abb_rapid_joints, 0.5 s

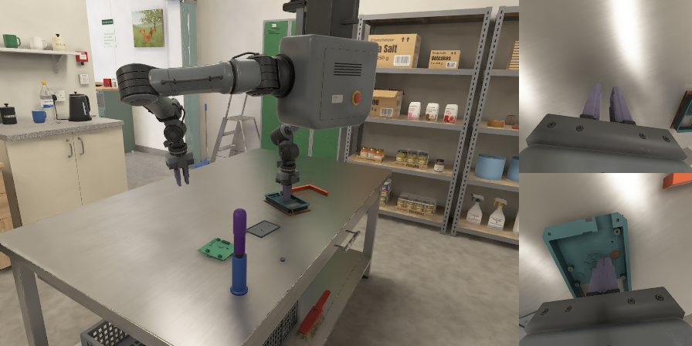R joints 66 20 -116 117 -69 -34 11, 235 -81 27, 0 -1 -100, -10 -100 1, 0. L joints 77 76 -100 119 -60 -11 -61, 382 341 142, 13 -16 -98, -17 -98 13, 20. Torso joints 463. Base. Camera -763 881 561, 74 -60 -29, -62 -78 3
T_ROB_R: MoveAbsJ [66.4,19.8,-115.6,116.6,-69.1,-34.4,11.1], vmax, fine, tool0;
T_ROB_R: g_MoveTo 0.0;
T_ROB_L: MoveAbsJ [77.3,76.1,-100.3,119.2,-59.8,-11.4,-60.5], vmax, fine, tool0;
T_ROB_L: g_MoveTo 20.2;
Set_torso [462.9];
Set_base [0.0,0.0,0.0];

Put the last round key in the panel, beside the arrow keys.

T_ROB_R: MoveAbsJ [67.4,19.8,-115.0,118.1,-70.7,-33.7,13.0], vmax, fine, tool0;
T_ROB_R: g_MoveTo 5.0;
